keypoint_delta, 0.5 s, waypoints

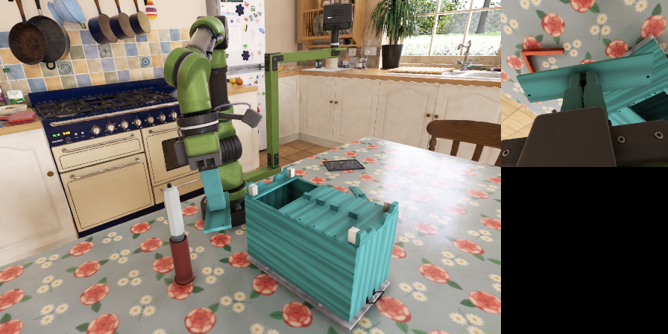R -72 253 456, 13 98 -13, -11 15 98, 7. Camera 500, -2 39 92, 100 5 0

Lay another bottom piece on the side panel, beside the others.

R606482576479507528501500512
